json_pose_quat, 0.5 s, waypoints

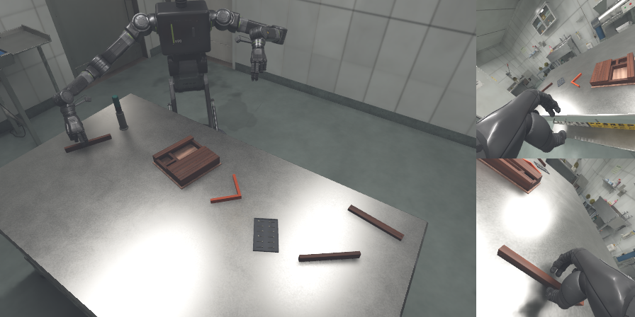R 536 -566 34, 0 0 -100, 94 33 0, 28, tips 15 25 124, 23 68 125, 6 68 125, -10 40 66, -21 39 60. L 490 305 274, 30 -7 -95, -93 19 -31, 35, tips 15 -22 124, 24 -72 125, 6 -72 125, -10 -40 66, -21 -39 60. Base. Camera 1888 -57 1059, -72 14 -68, 19 98 1
{"right": {"position": [0.536, -0.566, 0.034], "rotation": [0.000, 0.578, 0.816, 0.001], "gripper": 0.028, "thumb": [0.015, 0.025, 0.124], "index": [0.023, 0.068, 0.125], "middle": [0.006, 0.068, 0.125], "ring": [-0.010, 0.040, 0.066], "little": [-0.021, 0.039, 0.060]}, "left": {"position": [0.490, 0.305, 0.274], "rotation": [0.097, -0.622, 0.767, -0.124], "gripper": 0.035, "thumb": [0.015, -0.022, 0.124], "index": [0.024, -0.072, 0.125], "middle": [0.006, -0.072, 0.125], "ring": [-0.010, -0.040, 0.066], "little": [-0.021, -0.039, 0.060]}, "base": [0.000, 0.000, 0.000]}

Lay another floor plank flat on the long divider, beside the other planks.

{"right": {"position": [0.535, -0.566, 0.025], "rotation": [0.004, 0.578, 0.816, 0.003], "gripper": 0.026, "thumb": [0.015, 0.028, 0.124], "index": [0.023, 0.066, 0.126], "middle": [0.006, 0.066, 0.125], "ring": [-0.010, 0.041, 0.066], "little": [-0.021, 0.039, 0.059]}, "left": {"rotation": [0.095, -0.623, 0.767, -0.122], "gripper": 0.036, "thumb": [0.014, -0.021, 0.124], "little": [-0.021, -0.039, 0.059]}}
